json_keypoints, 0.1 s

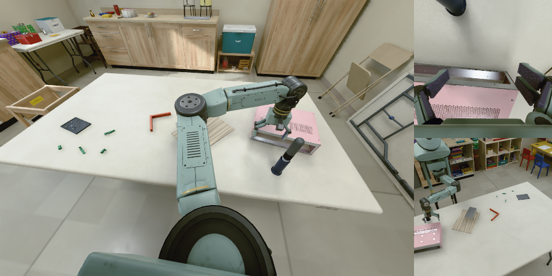R 717 -225 90, -1 0 -100, 13 99 0, 120. Base. Camera 233 11 587, 65 9 -75, 13 -99 0
{"arm": {"points": [717.8, -225.0, 209.5, 708.1, -294.3, 89.6, 726.3, -155.5, 89.5]}, "base": [0.0, 0.0, 0.000]}

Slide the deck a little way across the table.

{"arm": {"points": [721.1, -226.3, 187.3, 711.7, -295.7, 67.4, 730.0, -156.9, 67.3]}}
